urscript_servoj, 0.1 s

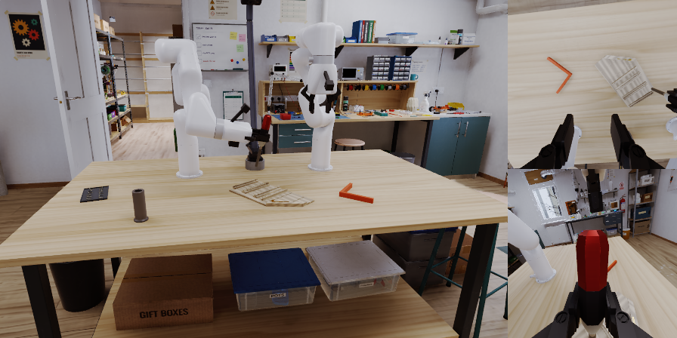R joints 21 -7 -11 147 90 74 -130, 398 -46 1009, 0 98 -18, 99 -3 -17, 28. L joints -40 -24 51 109 19 87 2, 432 163 1115, -1 0 -100, -10 -100 0, 50. Camera 1562 -283 1245, -94 17 -30, 17 98 0
servoj([0.3698, -0.1265, -0.1872, 2.5741, 1.5782, 1.2988, -2.2660]) # right
rq_move(175) # right
servoj([-0.7056, -0.4261, 0.8942, 1.9078, 0.3295, 1.5202, 0.0292]) # left
rq_move(112) # left

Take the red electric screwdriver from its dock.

servoj([0.3952, 0.0116, -0.1802, 2.5591, 1.7409, 1.4314, -2.5515]) # right
rq_move(255) # right
servoj([-0.7961, -0.4524, 0.9938, 1.8636, 0.3779, 1.5363, 0.3474]) # left
